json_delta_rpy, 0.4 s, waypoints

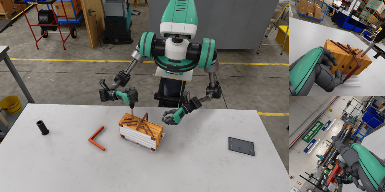R 524 -128 368, -60 77 21, 80 59 12, 0, tips 67 95 79, 21 33 70, 5 30 61, -11 28 57, -27 36 68. L 505 0 141, 0 -89 -46, -100 3 -5, 4, tips 18 -33 107, 18 -61 108, 6 -43 74, -10 -40 66, -21 -38 59. Base. Camera 1273 101 1053, -70 -19 -69, -26 97 -1

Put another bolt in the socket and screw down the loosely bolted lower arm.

{"right": {"position": {"x": 1.1, "y": -0.1, "z": -4.4}, "rotation": {"roll": 0.1, "pitch": 0.4, "yaw": 0.0}, "thumb": {"thumb_x": -2.6, "thumb_y": 0.7, "thumb_z": 0.2}, "index": {"index_x": 0.1, "index_y": 1.3, "index_z": -6.3}, "middle": {"middle_x": -0.1, "middle_y": 3.4, "middle_z": -3.5}, "ring": {"ring_x": -0.2, "ring_y": 1.7, "ring_z": -4.1}, "little": {"little_x": -0.1, "little_y": 1.0, "little_z": -3.5}}, "left": {"position": {"x": 0.4, "y": 0.0, "z": -0.2}, "thumb": {"thumb_x": 0.0, "thumb_y": -0.1, "thumb_z": 0.0}, "index": {"index_x": 0.2, "index_y": 0.6, "index_z": -0.1}, "middle": {"middle_x": 0.0, "middle_y": -0.1, "middle_z": 0.2}, "ring": {"ring_x": 0.0, "ring_y": 0.1, "ring_z": -0.5}, "little": {"little_x": 0.2, "little_y": 0.0, "little_z": 0.1}}, "base": {"forward": 0.1, "left": 0.0, "turn_left": 0.0}}
